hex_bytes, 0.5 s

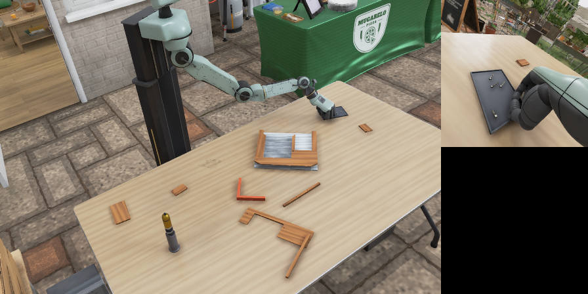R 488 1331 1849, 16 98 9, 75 -6 -66, 0, tips 22 48 128, 25 64 131, 8 52 84, -14 49 75. Base. Camera 1331, -6 63 78, 100 10 0

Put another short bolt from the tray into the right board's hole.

7D7808760800800800FFF80080080080080080080180181180080080E800800800
